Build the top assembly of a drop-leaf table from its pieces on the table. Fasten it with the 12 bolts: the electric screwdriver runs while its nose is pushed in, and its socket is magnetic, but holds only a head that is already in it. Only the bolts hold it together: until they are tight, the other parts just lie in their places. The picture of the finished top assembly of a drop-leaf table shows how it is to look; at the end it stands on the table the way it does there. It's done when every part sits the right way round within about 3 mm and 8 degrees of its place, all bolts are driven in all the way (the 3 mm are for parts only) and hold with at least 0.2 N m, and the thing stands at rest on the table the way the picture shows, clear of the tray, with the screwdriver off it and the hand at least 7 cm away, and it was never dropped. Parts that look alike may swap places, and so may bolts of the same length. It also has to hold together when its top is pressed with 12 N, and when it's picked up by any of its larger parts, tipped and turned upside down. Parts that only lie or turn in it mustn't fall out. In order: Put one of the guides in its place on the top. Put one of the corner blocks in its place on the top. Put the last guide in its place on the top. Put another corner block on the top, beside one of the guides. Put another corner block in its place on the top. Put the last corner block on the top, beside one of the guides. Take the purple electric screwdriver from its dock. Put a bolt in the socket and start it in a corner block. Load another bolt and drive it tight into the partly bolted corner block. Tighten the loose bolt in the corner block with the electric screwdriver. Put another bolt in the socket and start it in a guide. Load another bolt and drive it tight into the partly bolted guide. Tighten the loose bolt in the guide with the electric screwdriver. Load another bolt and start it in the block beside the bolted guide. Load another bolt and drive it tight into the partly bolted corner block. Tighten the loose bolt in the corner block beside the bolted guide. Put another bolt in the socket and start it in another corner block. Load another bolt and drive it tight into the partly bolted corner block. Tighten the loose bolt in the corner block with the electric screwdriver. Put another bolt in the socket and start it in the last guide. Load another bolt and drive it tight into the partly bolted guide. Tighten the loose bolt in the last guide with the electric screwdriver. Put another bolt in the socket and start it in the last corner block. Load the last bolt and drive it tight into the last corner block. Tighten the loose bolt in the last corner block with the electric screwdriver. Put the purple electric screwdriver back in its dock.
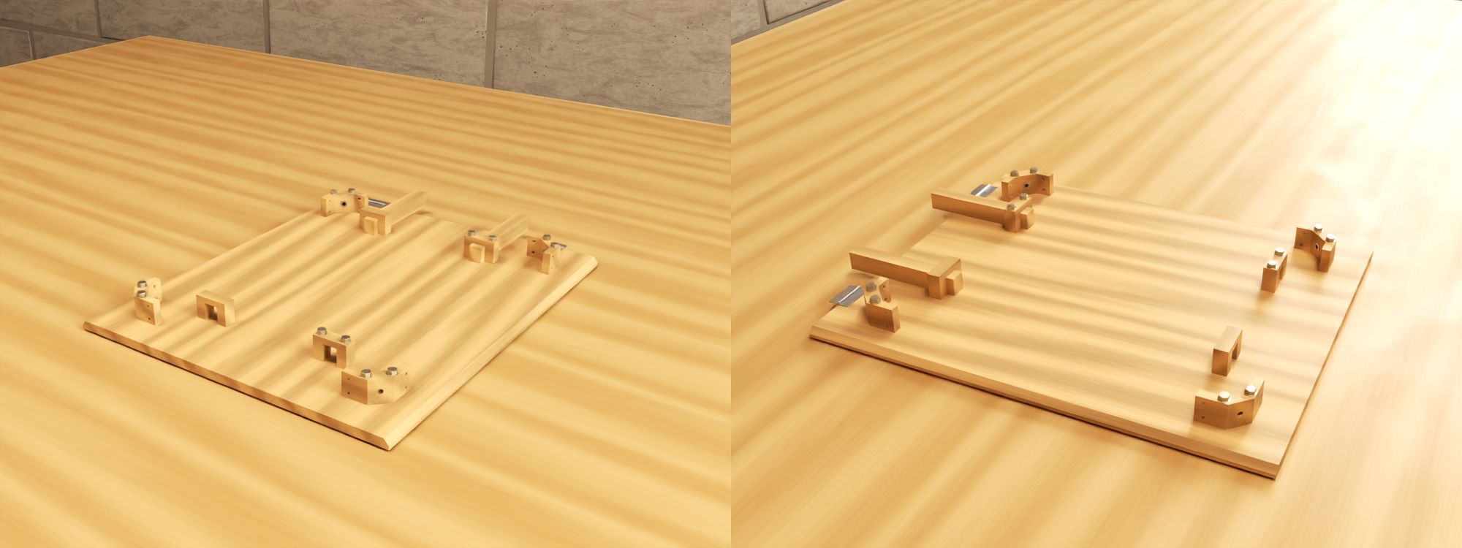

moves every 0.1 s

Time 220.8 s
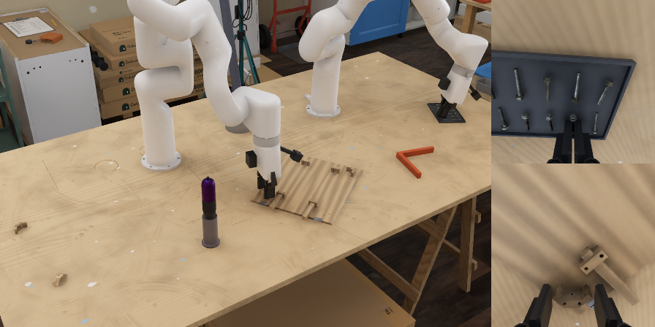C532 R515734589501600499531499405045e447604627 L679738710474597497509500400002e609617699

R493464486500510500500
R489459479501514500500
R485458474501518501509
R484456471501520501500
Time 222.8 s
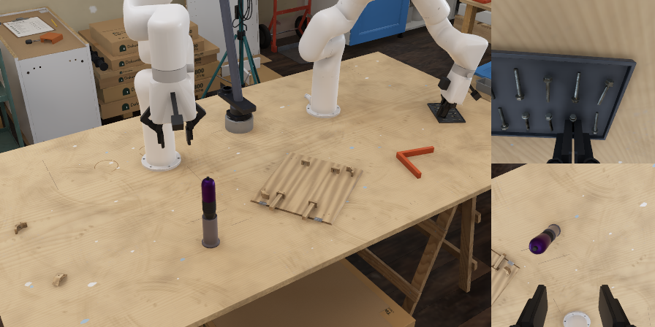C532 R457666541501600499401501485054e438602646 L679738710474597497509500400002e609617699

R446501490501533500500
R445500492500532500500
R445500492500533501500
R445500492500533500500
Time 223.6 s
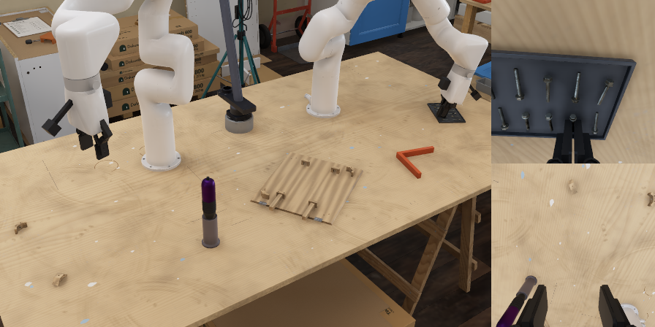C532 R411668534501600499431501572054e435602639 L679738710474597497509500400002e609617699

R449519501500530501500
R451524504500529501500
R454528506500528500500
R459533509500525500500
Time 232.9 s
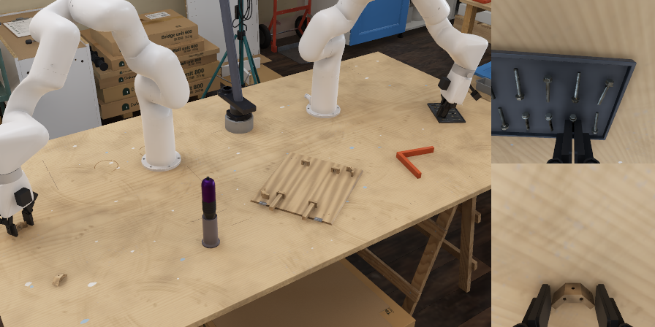C532 R349739554500600499551501586042e408613610 L679738710474597497509500400002e609617699

R500500500500500500460
R500500500500500500490
R500500500500500500490
R500500500500500500490
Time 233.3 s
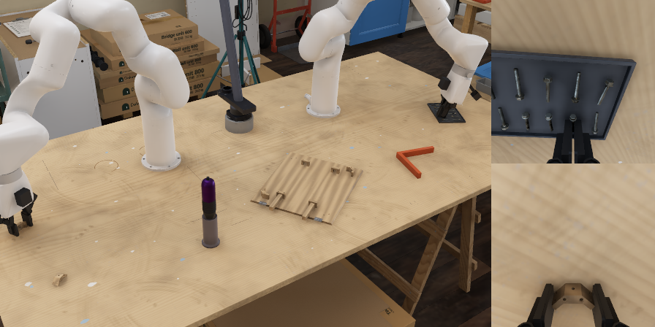C532 R349740554500600499551501586040e408613610 L679738710474597497509500400002e609617699

hold
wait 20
R500496500
R500490500
R504481500500498500500
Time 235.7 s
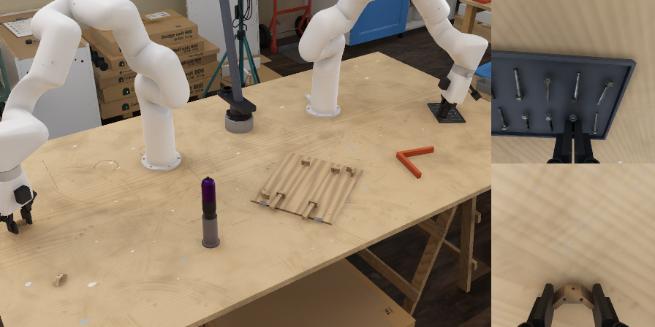C532 R349737554500600499550501586039e409612611 L679738710474597497509500400002e609617699

R512473501500496500500
R523467501500493500500
R533465502501489500500
R540467503501486499500
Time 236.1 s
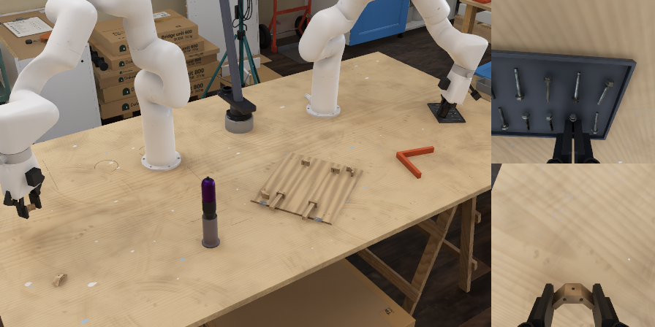C532 R360723554500600499539501592039e417606620 L679738710474597498509500400002e609617699

R542466503501486499500
R543464504500486500500
R544465504500485500500
R545466504501485499500
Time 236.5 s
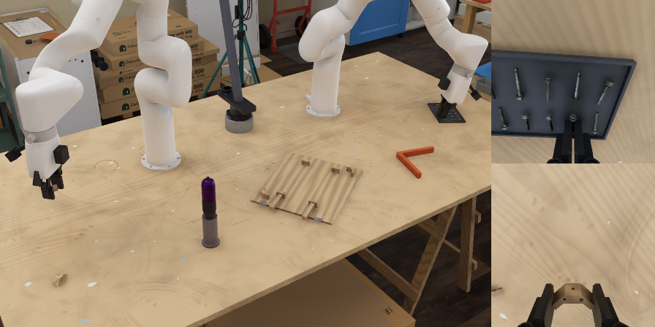C532 R378709556500600499519501598039e430602635 L679738710474597498509500400002e609617699

R545468504501485499500
R547471505501484499500
R548475504501484500500
R551478503501483499500e517505527
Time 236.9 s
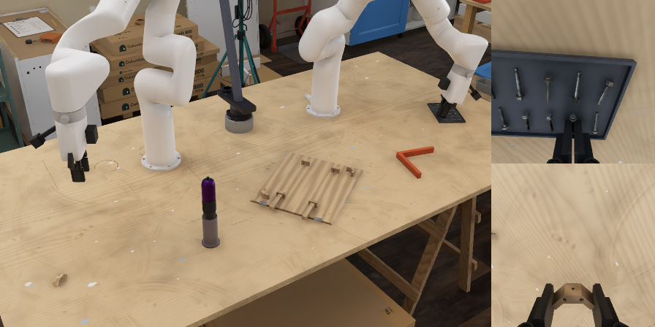C532 R398697557499600500497500600039e439602649 L679738710474597498509500400002e609617699

R551481502501483499500
R552485503501483499500
R553489504500482500500
R554493505500482499500
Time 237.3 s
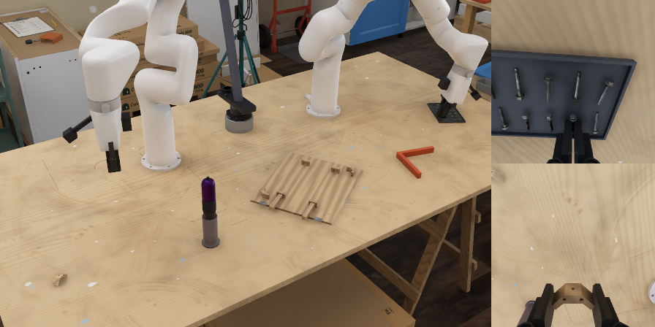C532 R419692558499600499472500596039e443605659 L679738710474597498509500400002e609617699

R555496505500482499500
R557498505501481499500
R555498504500481500500
R555499504500481499500
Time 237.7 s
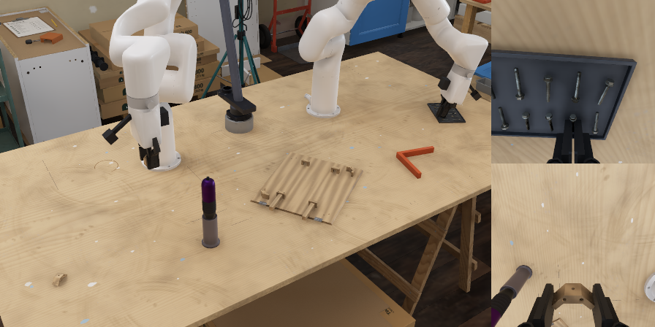C532 R443691560500600500447500585039e442606664 L679738710474597497509500400002e609617699

R556499504500481499500
R555499503500482499500
R555500503500482500500
R553501503501482500500
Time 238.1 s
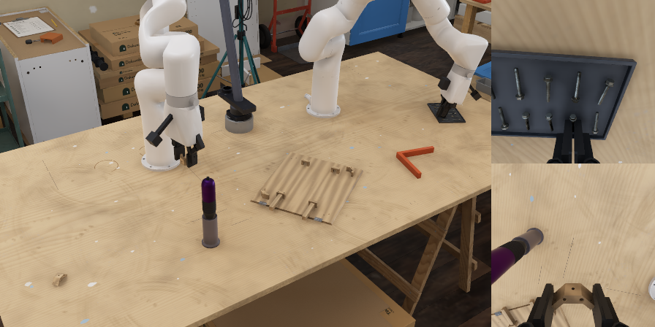C532 R465691561500600500427500568039e440606663 L679738710474597497509500400002e609617699

R555500505501482499500
R555502506500481499500
R553504505499482499500
R553509505500482499500
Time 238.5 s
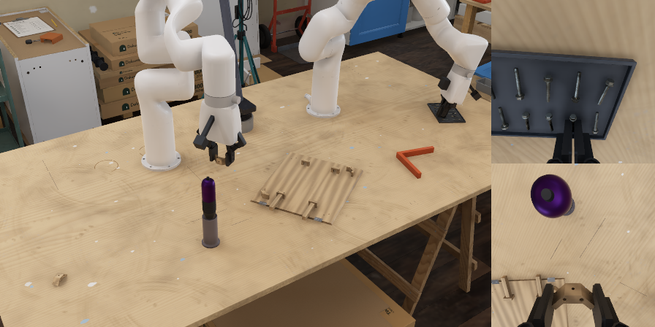C532 R488692563500600501411500546039e439603655 L679738710474597497509500400002e609617699

R554511504500482499500
R552514504500483500500
R550516503500483500500
R550521504500483499500
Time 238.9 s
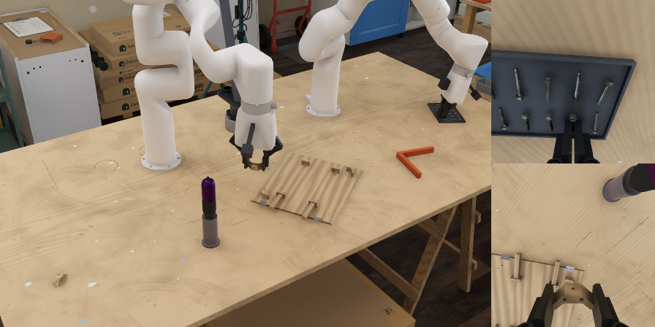C532 R510698564500600501403499522039e441602640 L679738710474597497509500400002e609617699

R550525504500483499500
R550527505500484499500
R548529505499485499500
R546532505499485499500e518518451
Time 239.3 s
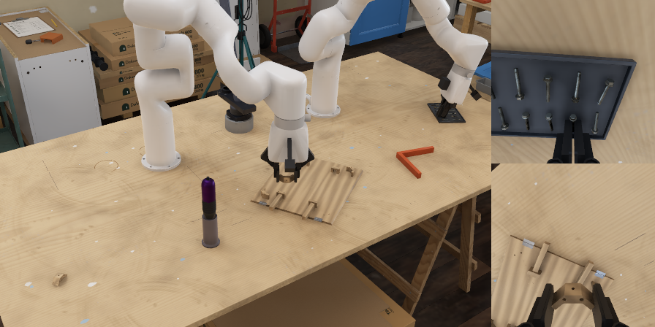C532 R530710566500600502400500500039e447605620 L679738710474597497509500400002e609617699

R544534504499485499500
R543533503500485500500
R544531503500485500500
R540528503499487499500
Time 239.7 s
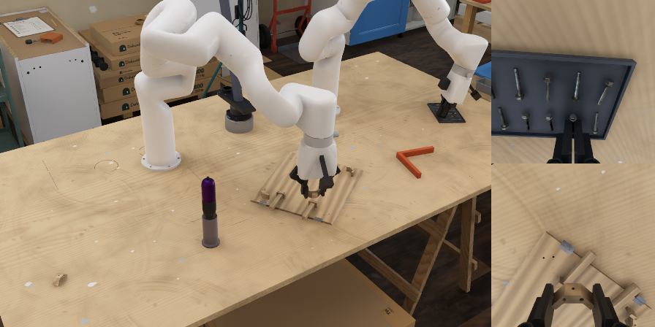C532 R549723568500600503403500478039e457616602 L679738710474597497509500400002e609617699

R531526502499490499500
R519522501499493499500
R509519499
R503512499
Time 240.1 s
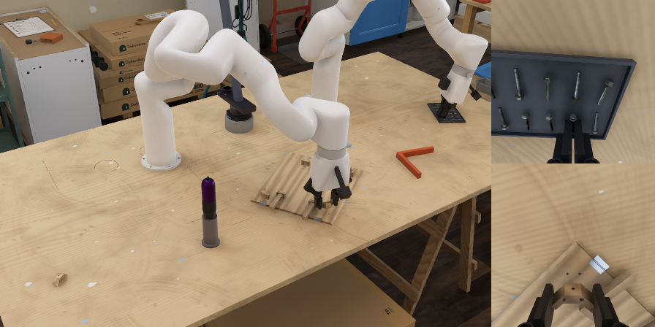C532 R556732568500600502405501470039e465624597 L679738710474597497509500400002e609617699

R499507499
hold
hold
hold
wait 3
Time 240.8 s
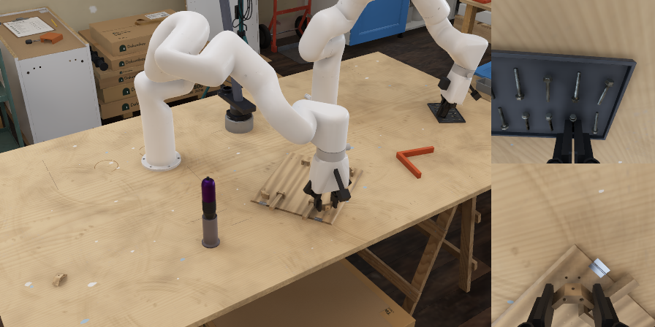C532 R556733568501600501405501470039e465625596 L679738710474597497509500400002e609617699

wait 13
R500501500
R500505500
R500508501
R500509501
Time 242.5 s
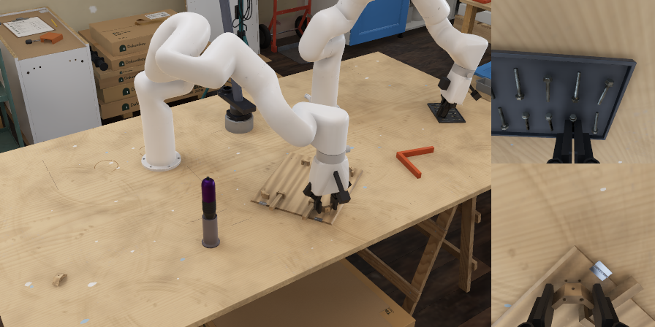C532 R556735568501600501405501470039e466625596 L679738710474597497509500400002e609617699

R500507501500499500500
R499505500
R500503499500500500500
hold
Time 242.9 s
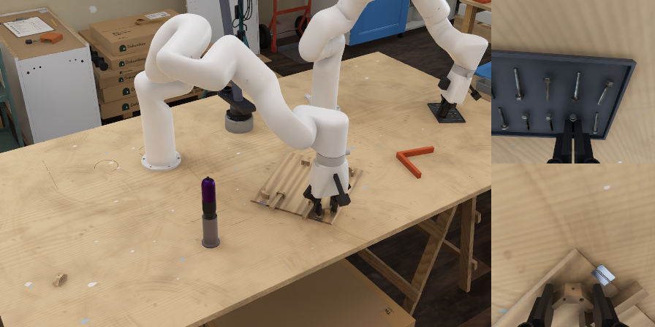C532 R556737568500600502405501469039e466626595 L679738710474597497509500400002e609617699

R500502500
hold
hold
hold
R500500500
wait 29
R500500500500500500515
